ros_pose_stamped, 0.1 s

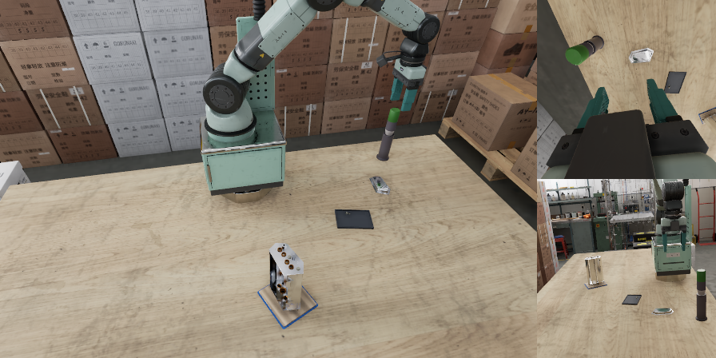R 41 510 300, 1 0 -100, 100 -1 1, 63. Camera 904 -67 800, -75 13 -65, 18 98 -1
pose: {position: {x: 0.0405, y: 0.5099, z: 0.3002}, orientation: {x: 0.711, y: 0.703, z: 0.003, w: 0.001}}
gripper: {position: 0.0625}

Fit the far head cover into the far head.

pose: {position: {x: 0.0564, y: 0.5010, z: 0.2922}, orientation: {x: 0.764, y: 0.645, z: -0.001, w: 0.003}}
